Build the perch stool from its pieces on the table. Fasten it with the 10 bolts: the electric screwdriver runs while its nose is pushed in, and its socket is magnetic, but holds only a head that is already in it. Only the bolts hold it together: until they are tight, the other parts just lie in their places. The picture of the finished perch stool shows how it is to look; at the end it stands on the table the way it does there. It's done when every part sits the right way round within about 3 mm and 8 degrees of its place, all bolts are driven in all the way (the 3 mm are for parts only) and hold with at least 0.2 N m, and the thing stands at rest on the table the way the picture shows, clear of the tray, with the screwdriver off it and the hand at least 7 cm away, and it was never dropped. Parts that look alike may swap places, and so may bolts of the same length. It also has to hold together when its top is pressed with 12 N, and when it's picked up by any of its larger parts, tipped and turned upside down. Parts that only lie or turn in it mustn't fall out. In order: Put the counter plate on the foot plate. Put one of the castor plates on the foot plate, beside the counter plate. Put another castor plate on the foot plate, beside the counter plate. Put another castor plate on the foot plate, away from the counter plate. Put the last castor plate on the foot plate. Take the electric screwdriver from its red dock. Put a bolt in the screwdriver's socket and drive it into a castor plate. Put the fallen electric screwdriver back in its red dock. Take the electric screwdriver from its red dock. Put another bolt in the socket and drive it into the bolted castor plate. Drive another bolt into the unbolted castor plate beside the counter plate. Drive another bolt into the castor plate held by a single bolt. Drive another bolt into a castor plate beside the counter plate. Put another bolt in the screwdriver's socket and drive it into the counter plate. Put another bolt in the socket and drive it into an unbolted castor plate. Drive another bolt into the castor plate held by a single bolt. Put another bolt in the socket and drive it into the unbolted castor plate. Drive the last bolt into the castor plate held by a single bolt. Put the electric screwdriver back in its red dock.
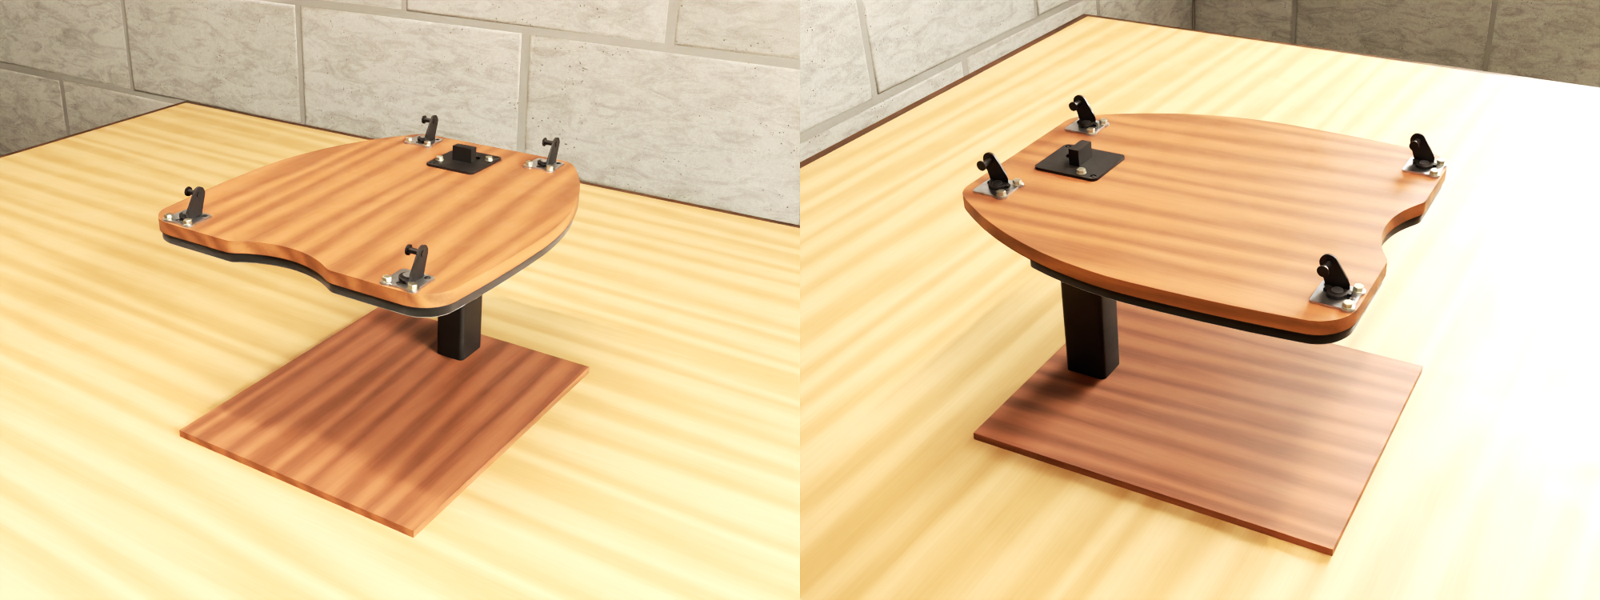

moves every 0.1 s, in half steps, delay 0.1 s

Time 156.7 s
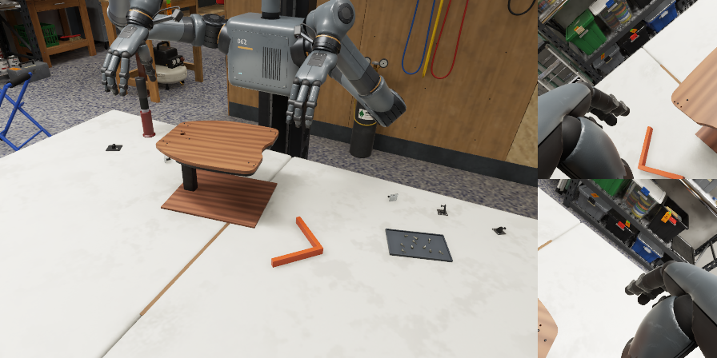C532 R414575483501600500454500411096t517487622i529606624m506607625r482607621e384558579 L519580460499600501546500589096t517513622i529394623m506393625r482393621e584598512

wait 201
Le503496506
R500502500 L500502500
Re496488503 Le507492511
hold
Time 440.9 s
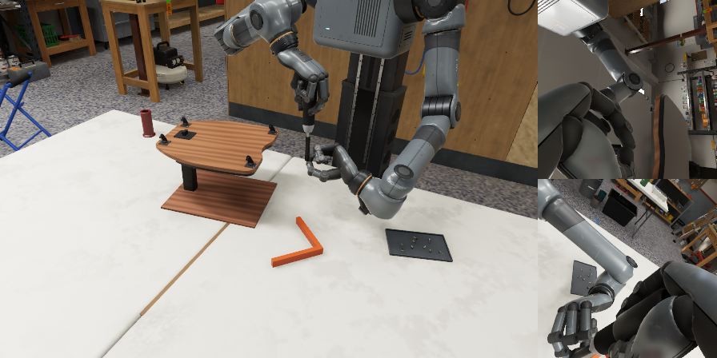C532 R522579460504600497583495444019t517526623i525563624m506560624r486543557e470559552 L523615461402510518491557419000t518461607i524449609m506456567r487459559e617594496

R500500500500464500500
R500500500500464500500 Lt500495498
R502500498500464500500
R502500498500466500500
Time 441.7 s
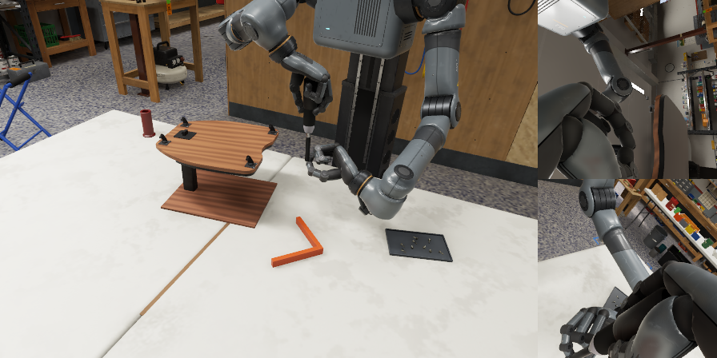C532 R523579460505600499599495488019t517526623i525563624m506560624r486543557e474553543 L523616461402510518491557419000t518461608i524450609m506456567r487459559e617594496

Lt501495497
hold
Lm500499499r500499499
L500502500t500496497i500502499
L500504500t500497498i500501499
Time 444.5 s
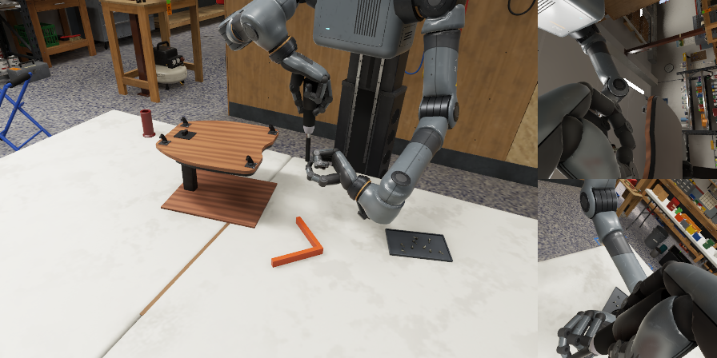C532 R523579460505600499599495488019t517526623i525563624m506560624r486543557e474553543 L523619461402510518491557419000t517460607i524450609m506456570r487459563e615594495

R480458512500508500500 L504508499t500505500i500494500m500500504r500500504
R463448522500516502500 L508522497i501492500m500500504
R448442532500520502500 L515530492503496490500t500504500
R437440540500520500500 L526528483509492479500i500497500
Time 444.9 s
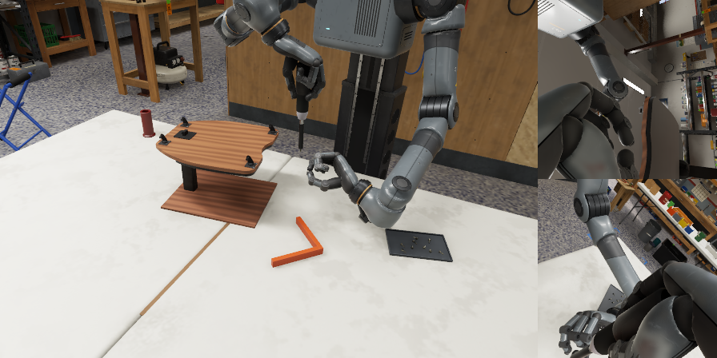C532 R515568464504600498597496477019t517526623i525563624m506560624r486543557e468551548 L525624460402513517494559419000t517465607i525442609m506456575r487460566e615594494

R432446542500520500500i498478490 L541524475512490471500
R428450541500522502500 L552522468512488467500
R427464539502522500500 L555518463512488467500
R421482538502520500500 L557518461512490469500
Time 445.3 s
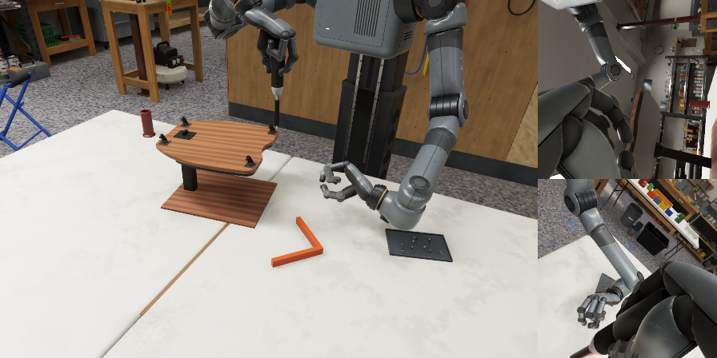C532 R499558473503600497592496462019t517526623i525563624m506560624r486543557e461549560 L535629453407534511515565425000t517465607i525442609m506456575r487459567e624593495

R414496540500520502500 L557518461512490469500e544484489
R414500544500520502500 L557516461512488467500
R417502548500520500500 L557516463512488469500
R417504554500522500500 L561516463512490469500
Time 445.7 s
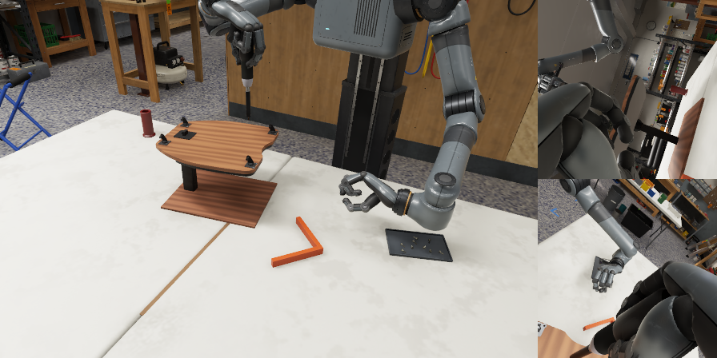C532 R480558483502600496585496448019t517526623i525563624m506560624r486543557e456550574 L548634444417555508537565434000t517465607i525442609m506456575r487459567e633589493

R419508554500520502500 L563514465512490469500
R417510552502520502500 L564512468510488467500
R419510550502520502500 L564510474510488467500
R426510547500522502500e497492560 L565508478512490469500e539474493
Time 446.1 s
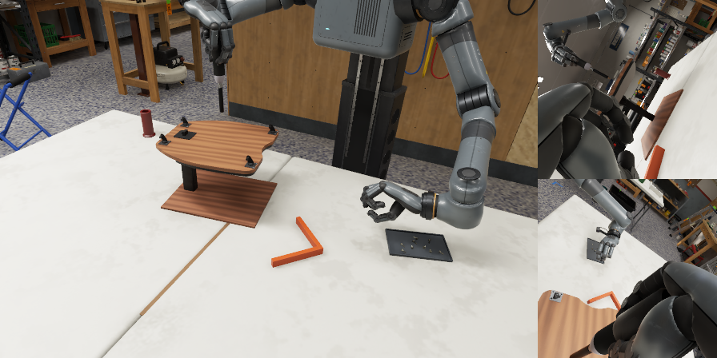C532 R462561494501600496576497435019t517526623i525563624m506560624r486543557e454550589 L563638437432573507558559443000t517465607i525442609m506456575r487459567e641585491

R436512542500522502500 L567506480512490469500
R447512536500520502500 L569506480512488469500
R458514527500518502500 L571506481512488467500
R471516519500514500500 L569504482512490467500
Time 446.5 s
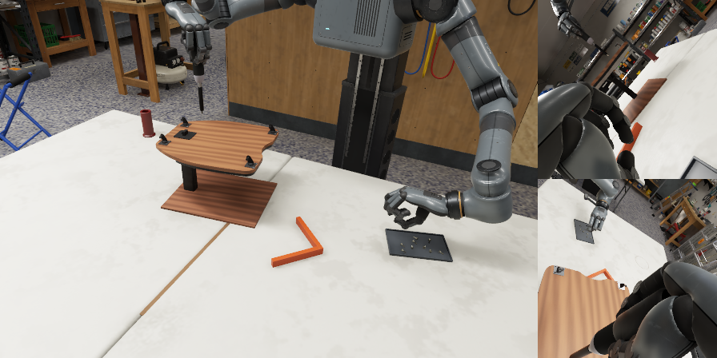C532 R449564502499600495564497424019t517526623i525563624m506560624r486543557e455550599 L579639433451587510575547454000t517465607i525442609m506456575r487459567e649579490

R484514512502508500500 L564504484512490469500
R493506505 L563506484512490469500
Rt505535486 L558510485512490469500
L550512486512488467500
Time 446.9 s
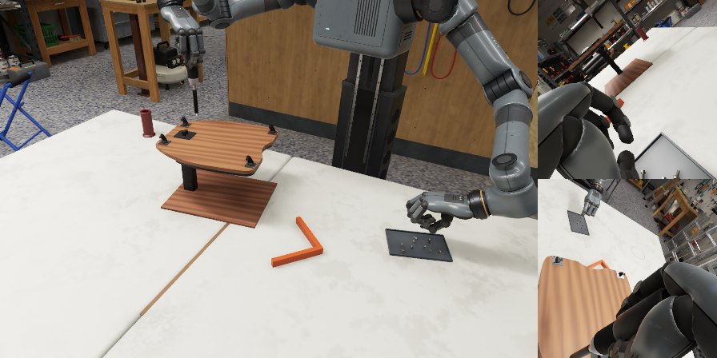C532 R447566504499600496562498421019t517526623i525563624m506560624r486543557e455550601 L593641429472595516588532464000t517465607i525442609m506456575r487459567e654574488

L542516489512488467500e510476481
L531520492510490469500
L521522495510492471500
L508520497507492477500
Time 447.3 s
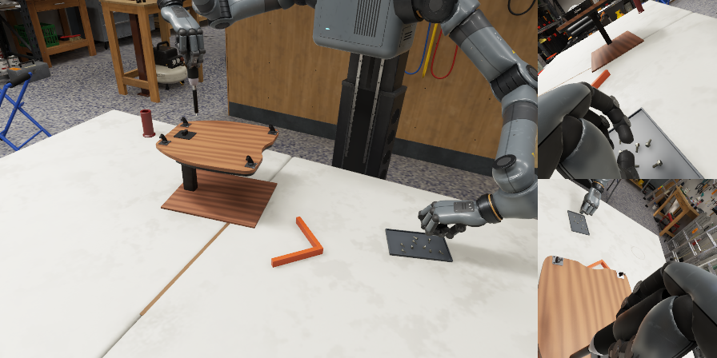C532 R447566504499600496562498421019t517526623i525563624m506560624r486543557e455550601 L601646427494597523596512474000t517465607i525442609m506456575r487459567e654570484

L502514498504494486500
hold
hold
L500500500
hold
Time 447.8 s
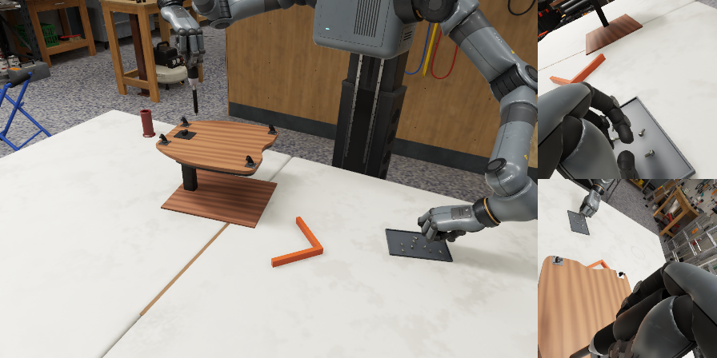C532 R447566504499600496562498421019t517526623i525563624m506560624r486543557e455550601 L601648427499597524597507477000t517465607i525442609m506456575r487459567e653570483

hold
hold
hold
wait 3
R500498500
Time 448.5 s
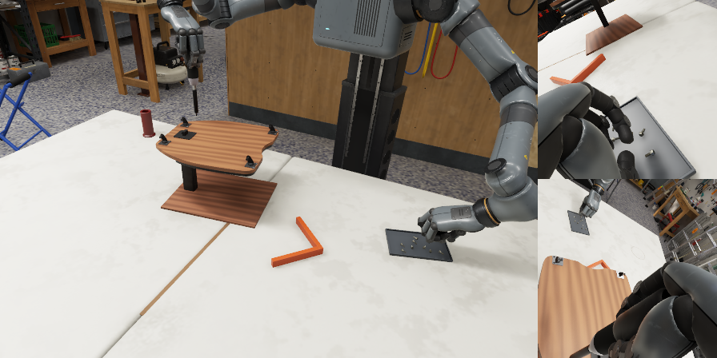C532 R447566504499600496562498421019t517526623i525563624m506560624r486543557e455550601 L601648427499597524597507476000t517465607i525442609m506456575r487459567e653570483

R488498497
R477500493
R471508492498500500500
R473514491
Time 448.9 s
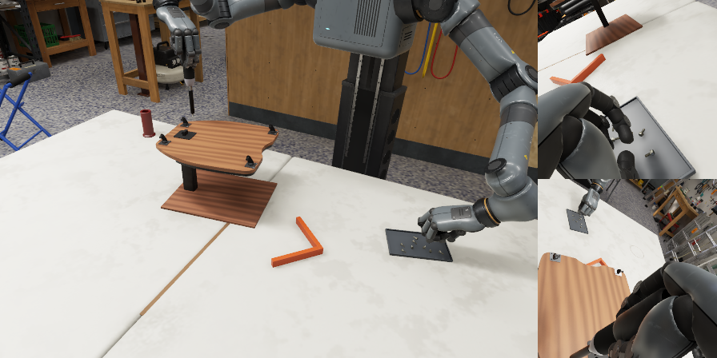C532 R443567502499600496562497421019t517526623i525563624m506560624r486543557e455550599 L601648427499597524597507477000t517465607i525442609m506456575r487459567e653570483

R483514490
R495512491
R500510496
R502506498
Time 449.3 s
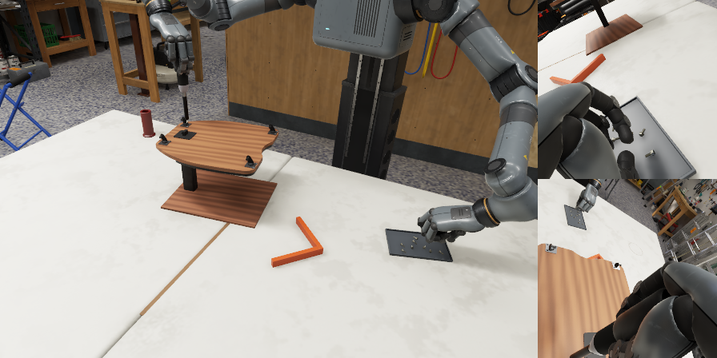C532 R440570500499600495562497421019t517526623i525563624m506560624r486543557e455551597 L601648427499597524597507476000t517465607i525442609m506456575r487459567e653570483

hold
R500500500
Ri498478491
R500500500
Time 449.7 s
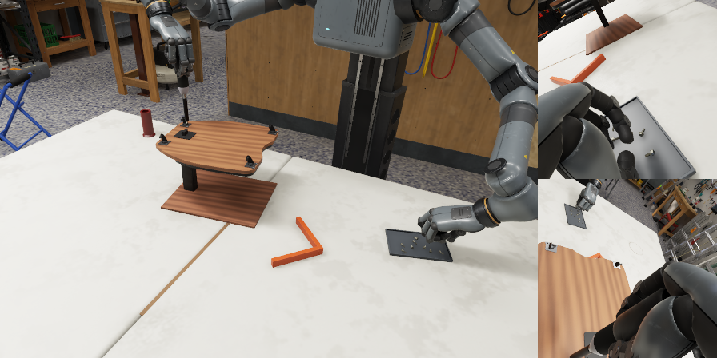C532 R440571500499600495562497421019t517526623i525563624m506560624r486543557e455552597 L601648427499597524597507477000t517465607i525442609m506456575r487459567e653570483

hold
hold
hold
hold
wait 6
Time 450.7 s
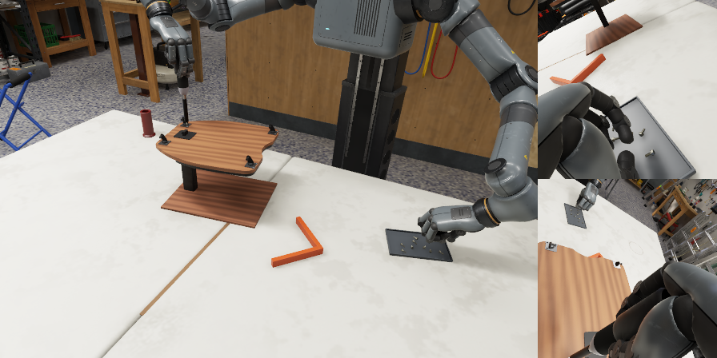C532 R440571500499600495562497421019t517526623i525563624m506560624r486543557e455552597 L601648427499597524597507477000t517465607i525442609m506456575r487459567e653570483

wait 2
R500500498
hold
R502502498
R502502500
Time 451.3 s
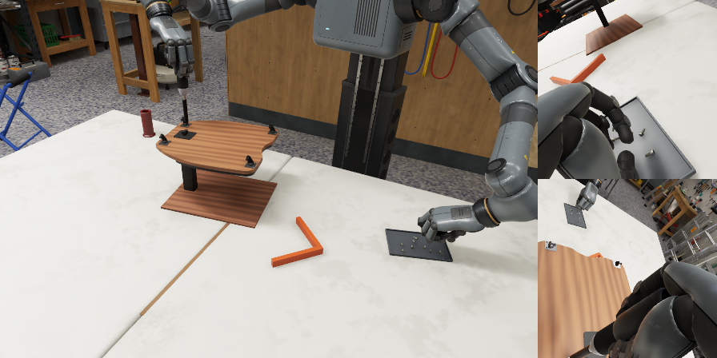C532 R440572500499600495562497421019t517526623i525563624m506560624r486543557e455552597 L601648427499597524597507476000t517465607i525442609m506456575r487459567e653570483

R502502500
R500500500
R500502500
R500502498
